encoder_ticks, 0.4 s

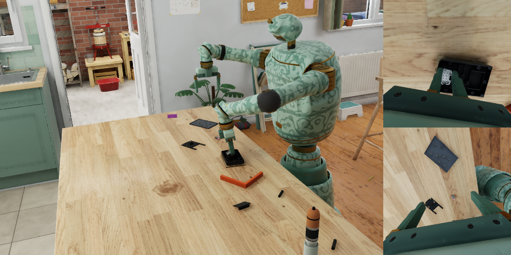R joints 107 59 -80 117 144 -127 19, 441 -269 1012, 0 0 -100, -100 8 0, 110. L joints 97 20 -109 94 119 -87 84, 450 74 795, -16 2 -99, 25 97 -2, 22. Torso joints 258. Base. Camera 1079 1593 1566, -26 -89 -37, -95 30 -6
3262,2722,1133,3383,3688,607,2260,110,3148,2277,805,3122,3398,1053,3007,22,258,0,0,2048

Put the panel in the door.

3261,2722,1133,3382,3688,607,2259,110,3149,2290,802,3161,3333,1080,3030,0,258,0,0,2048
